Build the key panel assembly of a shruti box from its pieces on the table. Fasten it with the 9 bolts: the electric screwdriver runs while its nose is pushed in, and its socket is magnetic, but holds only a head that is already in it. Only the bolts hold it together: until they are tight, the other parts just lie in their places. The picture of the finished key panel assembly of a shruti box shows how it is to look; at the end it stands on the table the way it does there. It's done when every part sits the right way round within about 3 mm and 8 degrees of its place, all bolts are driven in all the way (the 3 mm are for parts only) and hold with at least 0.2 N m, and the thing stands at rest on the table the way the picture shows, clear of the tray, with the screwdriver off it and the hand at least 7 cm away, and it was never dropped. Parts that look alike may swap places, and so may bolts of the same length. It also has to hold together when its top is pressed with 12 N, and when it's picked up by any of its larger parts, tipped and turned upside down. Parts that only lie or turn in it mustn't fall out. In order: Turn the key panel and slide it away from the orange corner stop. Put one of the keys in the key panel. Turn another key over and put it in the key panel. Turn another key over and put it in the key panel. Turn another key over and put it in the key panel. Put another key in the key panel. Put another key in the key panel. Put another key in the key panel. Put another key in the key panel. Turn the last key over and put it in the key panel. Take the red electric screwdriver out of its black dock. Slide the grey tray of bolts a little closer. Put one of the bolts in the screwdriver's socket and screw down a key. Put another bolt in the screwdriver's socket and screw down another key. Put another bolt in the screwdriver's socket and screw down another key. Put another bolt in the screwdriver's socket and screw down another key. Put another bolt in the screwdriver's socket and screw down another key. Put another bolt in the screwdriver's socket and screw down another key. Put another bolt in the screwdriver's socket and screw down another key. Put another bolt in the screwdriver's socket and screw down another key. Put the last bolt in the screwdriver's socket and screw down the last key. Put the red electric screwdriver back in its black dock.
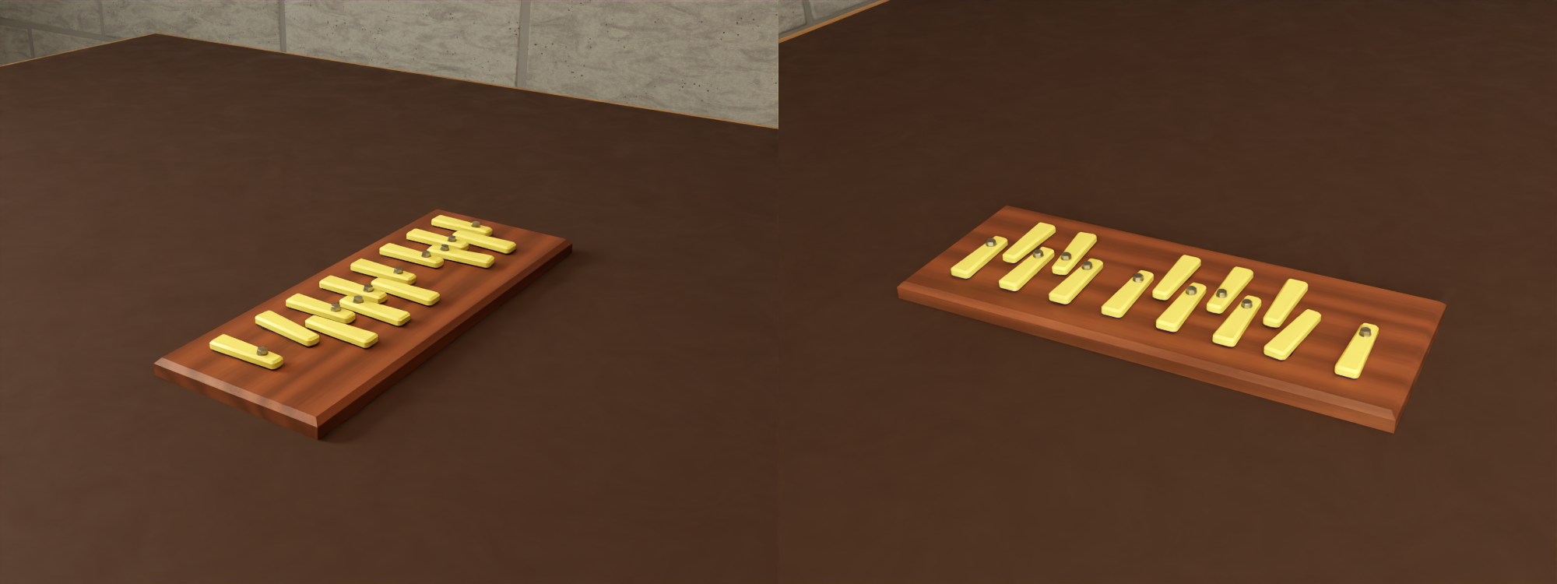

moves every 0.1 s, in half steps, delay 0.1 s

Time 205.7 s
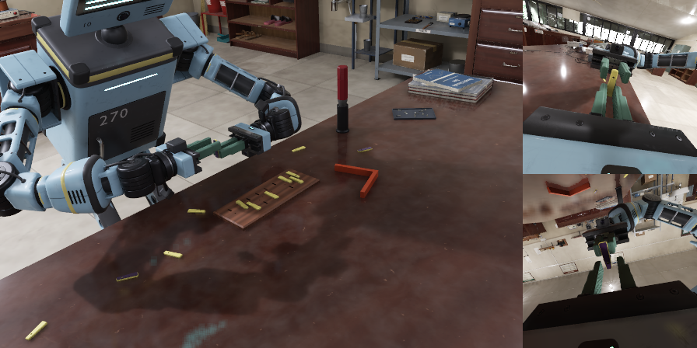C528 R461622520572501569431500572026e345625486 L462629520428500431431500572012e497640634

R476498475
R480498481
R487500489
hold
R499500498
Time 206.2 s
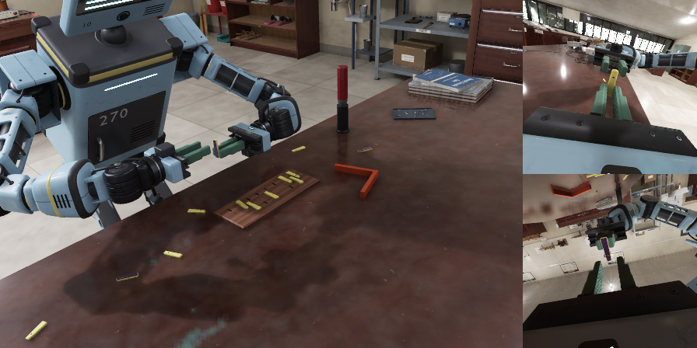C528 R456622515572500569431500572026e340625485 L462629520428500431431500572012e497640634

hold
hold
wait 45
R494504500499498502500e495488497 L501504504503504497500
R484508496495494505500 L504508507508508492500
R471516492487488512500 L512518513517516481500
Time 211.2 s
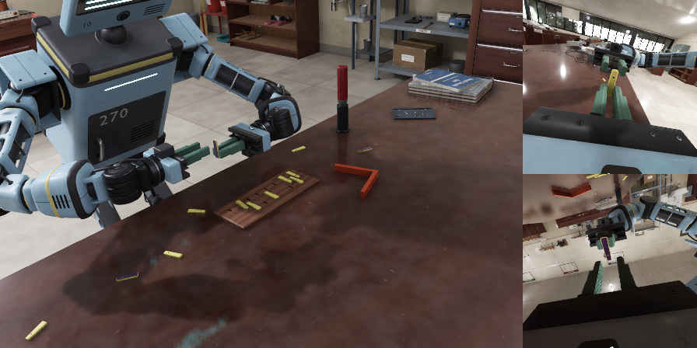C528 R455622515572501570430500572026e339624485 L462629520427501431431500573012e498639634

R457528487478482519500 L518528520524524468500
R443534483471476523500 L524534526529530456500
R434540479466472526500 L530540531533536449500
R429542476462470527500 L534542534532538443500
R428540474461470525500 L535542536527538441500
